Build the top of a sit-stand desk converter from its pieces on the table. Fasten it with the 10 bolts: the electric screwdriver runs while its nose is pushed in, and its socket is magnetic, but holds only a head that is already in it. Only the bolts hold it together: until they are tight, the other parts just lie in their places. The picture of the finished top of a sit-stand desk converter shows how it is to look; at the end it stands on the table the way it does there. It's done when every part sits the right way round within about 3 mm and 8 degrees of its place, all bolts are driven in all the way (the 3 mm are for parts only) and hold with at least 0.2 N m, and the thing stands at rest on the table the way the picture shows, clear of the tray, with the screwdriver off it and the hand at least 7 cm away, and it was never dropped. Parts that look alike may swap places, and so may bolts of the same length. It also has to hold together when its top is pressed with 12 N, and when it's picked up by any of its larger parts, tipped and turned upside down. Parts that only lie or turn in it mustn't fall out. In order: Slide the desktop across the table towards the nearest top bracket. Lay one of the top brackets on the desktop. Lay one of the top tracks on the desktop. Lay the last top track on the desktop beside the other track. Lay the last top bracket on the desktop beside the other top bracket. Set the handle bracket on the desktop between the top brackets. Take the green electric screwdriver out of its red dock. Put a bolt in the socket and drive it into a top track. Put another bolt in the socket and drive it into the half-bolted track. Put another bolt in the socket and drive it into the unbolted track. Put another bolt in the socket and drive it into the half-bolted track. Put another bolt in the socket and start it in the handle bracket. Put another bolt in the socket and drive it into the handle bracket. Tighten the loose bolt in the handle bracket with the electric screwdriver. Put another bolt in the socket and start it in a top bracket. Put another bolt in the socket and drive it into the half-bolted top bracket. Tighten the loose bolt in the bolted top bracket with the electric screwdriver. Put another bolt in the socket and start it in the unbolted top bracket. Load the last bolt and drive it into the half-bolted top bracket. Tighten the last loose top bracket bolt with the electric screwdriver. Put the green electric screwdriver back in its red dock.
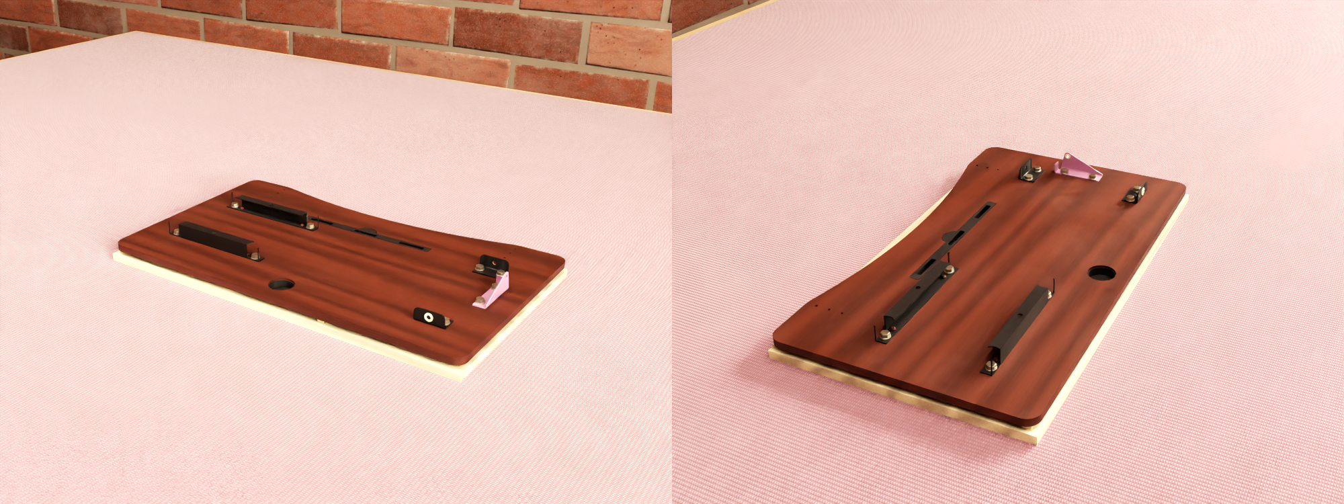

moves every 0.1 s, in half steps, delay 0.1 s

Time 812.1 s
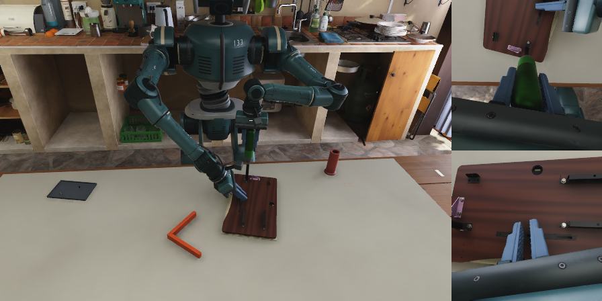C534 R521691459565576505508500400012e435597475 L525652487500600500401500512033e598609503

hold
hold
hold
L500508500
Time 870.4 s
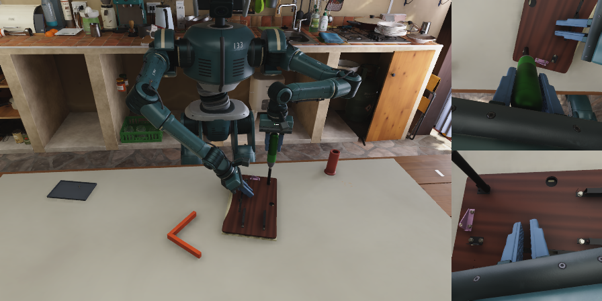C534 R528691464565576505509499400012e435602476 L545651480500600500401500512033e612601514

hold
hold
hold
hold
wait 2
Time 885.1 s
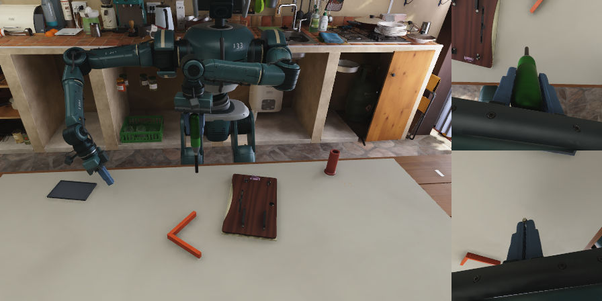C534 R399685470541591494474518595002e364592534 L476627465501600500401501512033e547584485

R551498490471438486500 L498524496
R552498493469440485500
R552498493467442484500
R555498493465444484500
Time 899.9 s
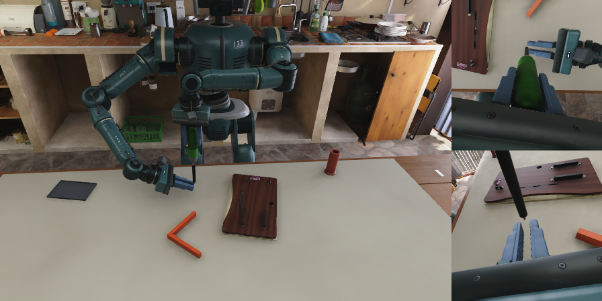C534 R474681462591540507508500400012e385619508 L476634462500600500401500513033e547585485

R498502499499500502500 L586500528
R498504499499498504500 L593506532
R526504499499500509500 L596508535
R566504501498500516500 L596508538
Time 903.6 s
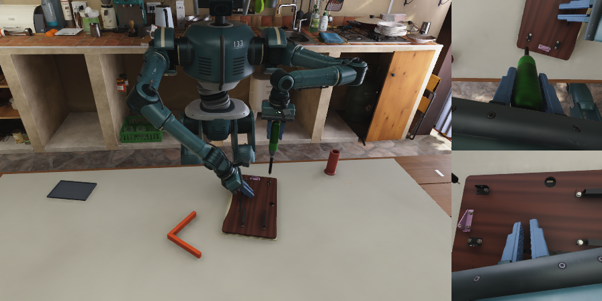C534 R528691463565576505509500400012e436602476 L547644488500600500401500513033e617591517

hold
hold
hold
hold
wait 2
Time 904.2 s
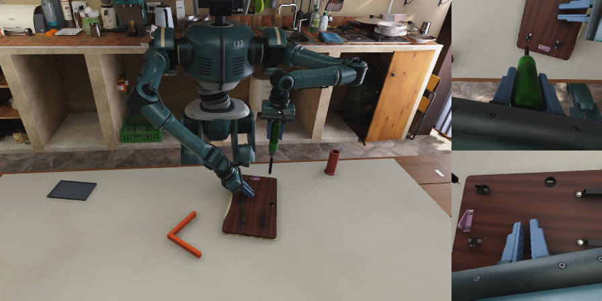C534 R528691463565576505509500400012e436602476 L547644488500600500401500513033e617591517

hold
L500500497
L499500492
L498500489
L497502488
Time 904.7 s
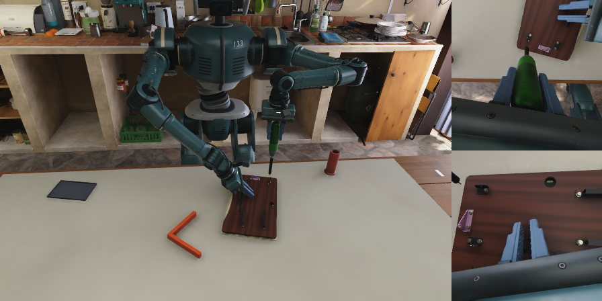C534 R528691463565576505509500400012e436602476 L547644488500600500401500513033e616591517

L497504490
L497504490
L497504490
L497504490
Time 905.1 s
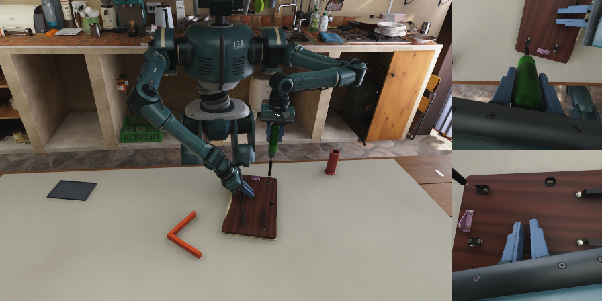C534 R528691463565576505509500400012e436602476 L547645485500600500401500513033e615592516

L497506493
L498508496
L498508499
L501508498
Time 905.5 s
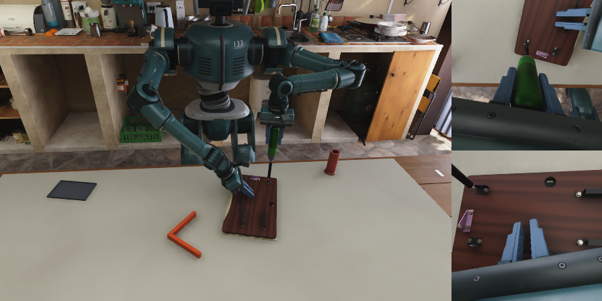C534 R528691463565576505509500400012e436602476 L546647484500600500401500513033e614593515

L501508498
L501510498
L500508500498500499500
L500504500
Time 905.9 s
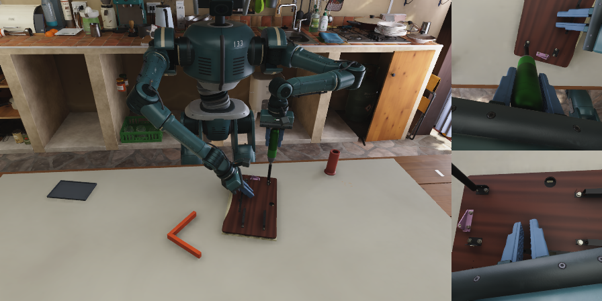C534 R528691463565576505509500400012e436602476 L546649484500600500401500513033e614594515

R500500500 L500498500
hold
hold
hold
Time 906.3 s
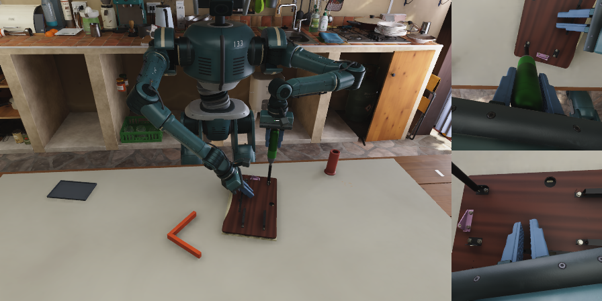C534 R528691463565576505509500400012e436602476 L546650484500600500401500513033e614594515

hold
hold
hold
hold
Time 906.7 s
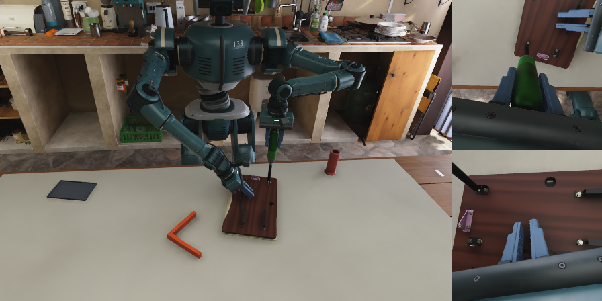C534 R528691463565576505509500400012e436602476 L546650484500600500401500513033e614594515

hold
hold
hold
hold
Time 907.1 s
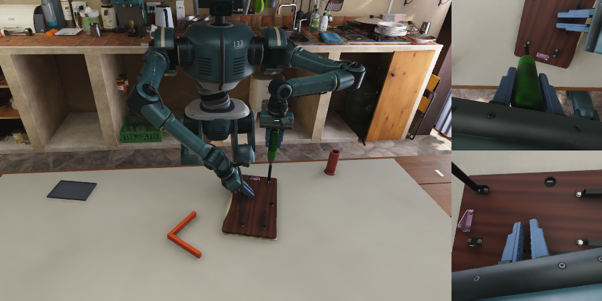C534 R528691463565576505509500400012e436602476 L546650484500600500401500513033e614594515

hold
L500500503
L501500506
L500502507
L498502503
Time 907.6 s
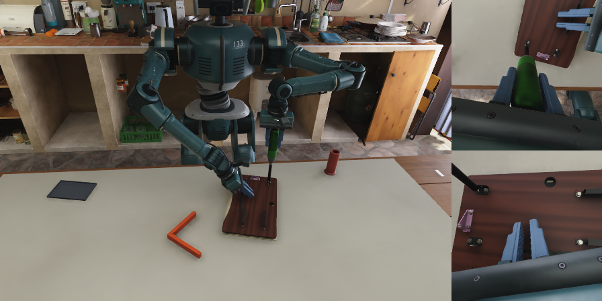C534 R528691463565576505509500400012e436602476 L546650484500600499401501513033e615594515

L497500498
L498498496
L501500496
L504502498
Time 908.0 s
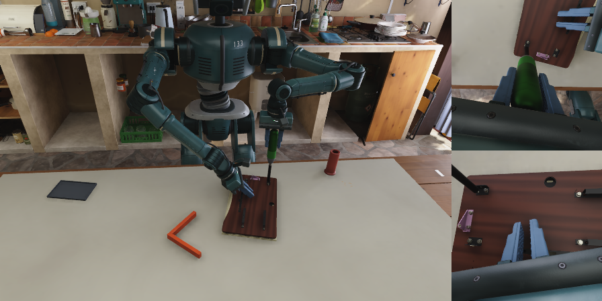C534 R528691463565576505509500400012e436602476 L546650484501600500401501513033e614594515

hold
L503502502
L502502504
L499502504
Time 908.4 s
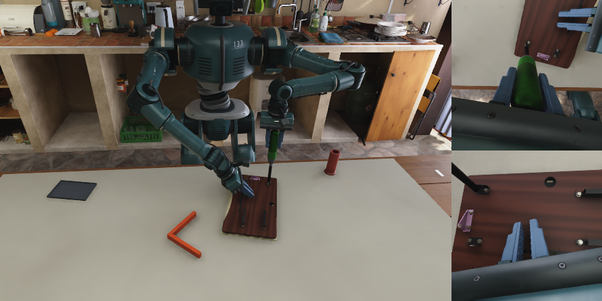C534 R528691463565576505509500400012e436602476 L547651484500600499401500513033e615594516

L498502503
L497502500
L497502498
hold
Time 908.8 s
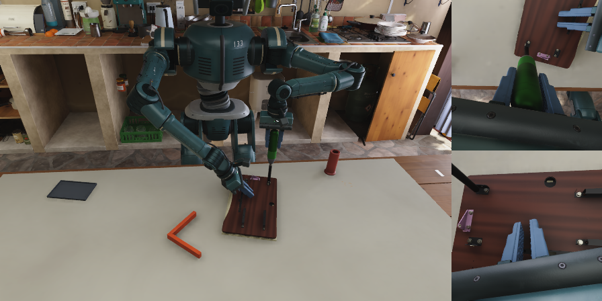C534 R528691463565576505509500400012e436602476 L546651484501600499401501513033e614594515

L501500498
hold
hold
hold
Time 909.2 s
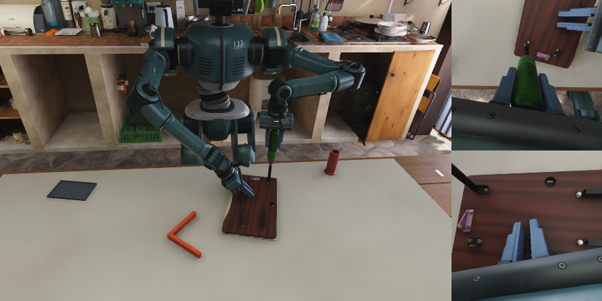C534 R528691463565576505509500400012e436602476 L546651484500600500401500513033e614594515

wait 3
Le496558509
hold
hold
L500500500
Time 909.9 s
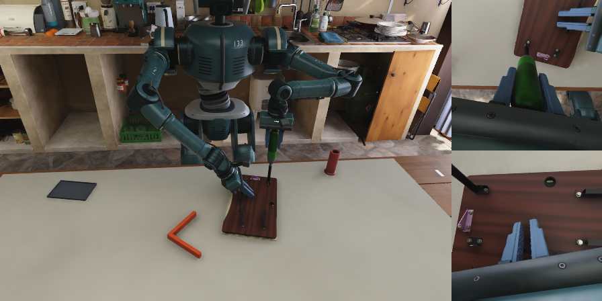C534 R528691463565576505509500400012e436602476 L546651484500600500401500513033e614602516

hold
hold
hold
L500502500
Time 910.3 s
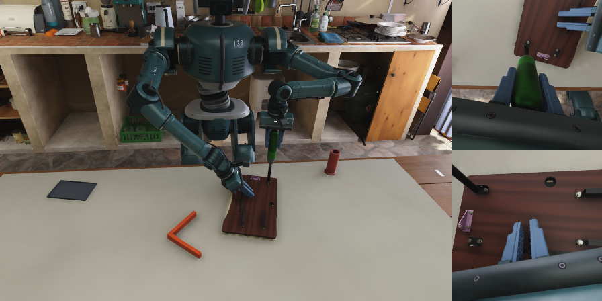C534 R528691463565576505509500400012e436602476 L546651484500600500401500513033e614602516

L500506500
L500508500
L500508500
L500508500
L500508500
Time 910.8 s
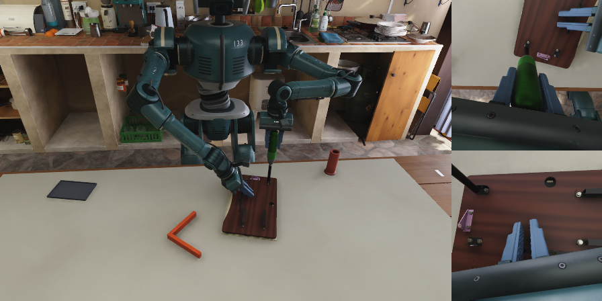C534 R528691463565576505509500400012e436602476 L546651484500600500401500513033e614602516

L500508500
L500510500
hold
hold
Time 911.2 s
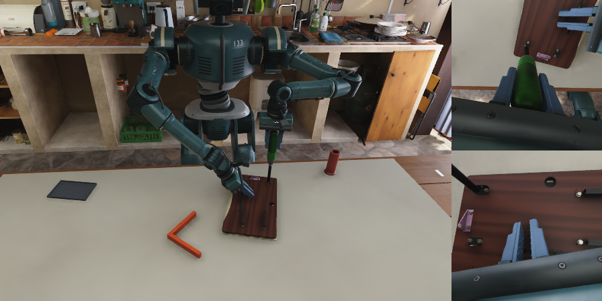C534 R528691463565576505509500400012e436602476 L546652484501600500401501513033e614602516

L503508500
L503510500
hold
hold
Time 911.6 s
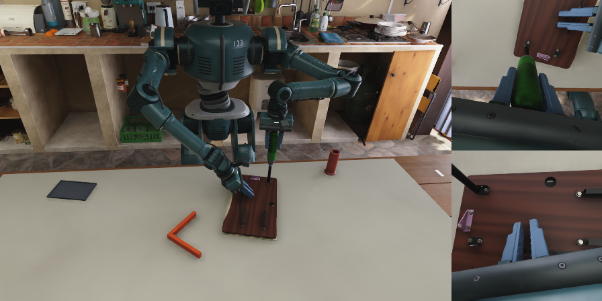C534 R528691464565576505509500400012e436602476 L546652484500600500401500513033e614602516

L500510500
hold
hold
hold
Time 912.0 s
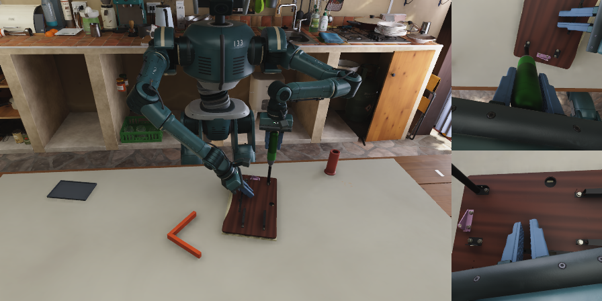C534 R528691464565576505509500400012e436602476 L546652484500600500401500513033e614602516

L500510500
hold
L500510500
hold
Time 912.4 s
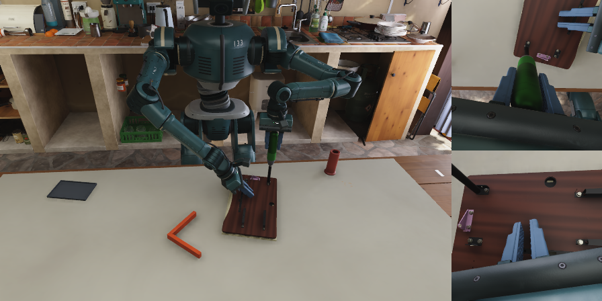C534 R528691464565576505509500400012e436602476 L546652484501600500401501513033e614602516

L502512501
hold
hold
L501510498
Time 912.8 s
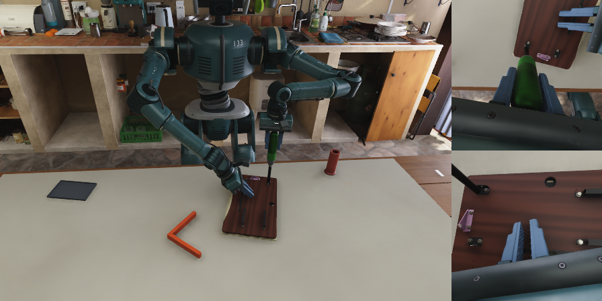C534 R528691464565576505509500400012e436602476 L546653484500600499401500513033e614603516

hold
L500510500
hold
hold
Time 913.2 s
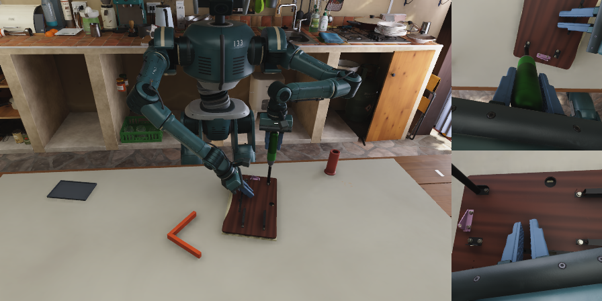C534 R528691464565576505509500400012e436602476 L546653484500600500401500512033e614603516

hold
hold
Le491562513
hold
hold
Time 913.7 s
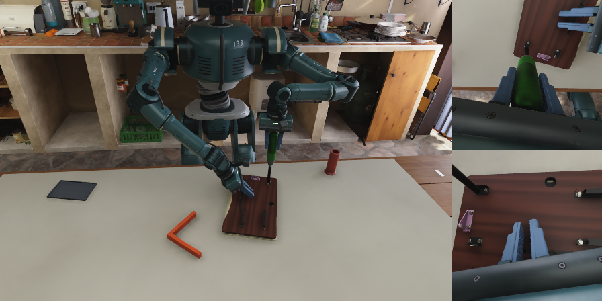C534 R528691464565576505509500400012e436602476 L546653484501600500401501513033e613607517

hold
hold
hold
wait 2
R501504498 L503504500
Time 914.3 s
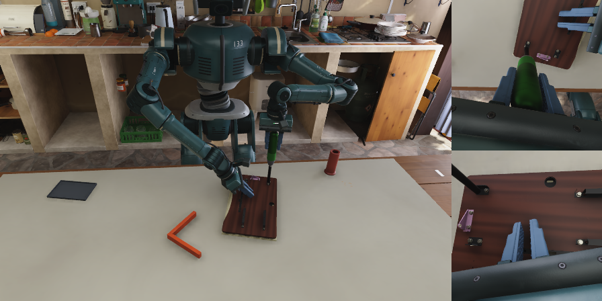C534 R528691464565576505509500400012e436602476 L546653484500600499401500513033e612610518

R501506498 L503498500
R500506500 L501492498
L501490498
L503482500
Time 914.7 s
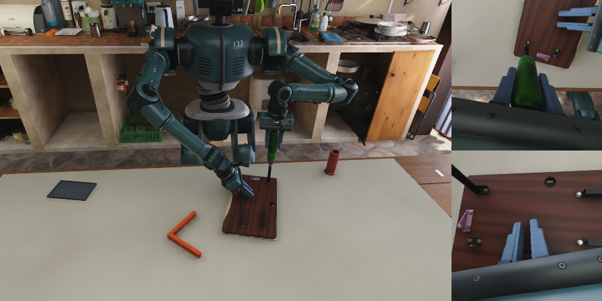C534 R528691463565576505509500400012e436602476 L546652484500600500401500513033e612609518

L502472501
L501474496
L498478486
L497488480
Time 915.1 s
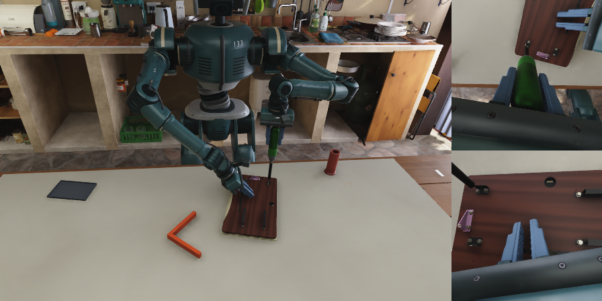C534 R528691463565576505509500400012e436602476 L546646483501600500401501512033e612607516

L495498479
L496502485
hold
hold
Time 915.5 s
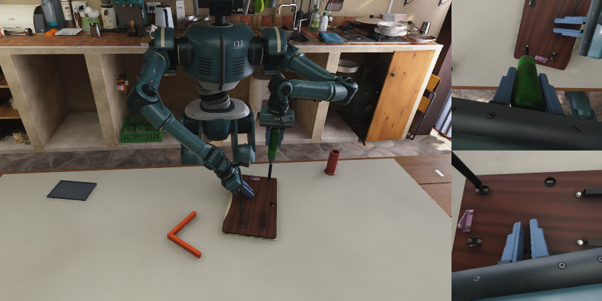C534 R528691463565576505509500400012e436602476 L546646480501600500401501513033e610608514

hold
hold
hold
hold
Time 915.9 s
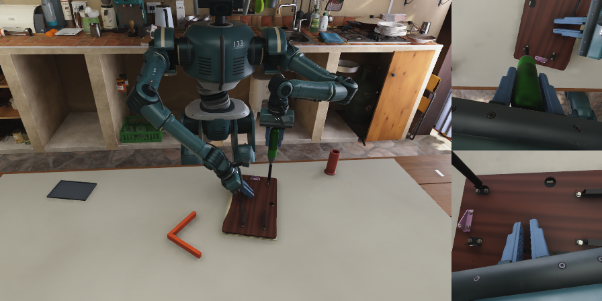C534 R528691463565576505509500400012e436602476 L546646480500600499401501513033e610608514

hold
hold
hold
hold
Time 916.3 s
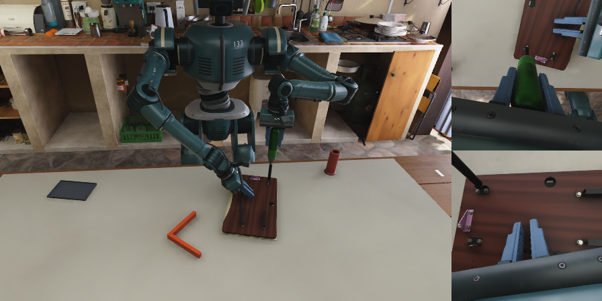C534 R528691463565576505509500400012e436602476 L546646480500600499401501513033e610608514

hold
hold
hold
L500500500
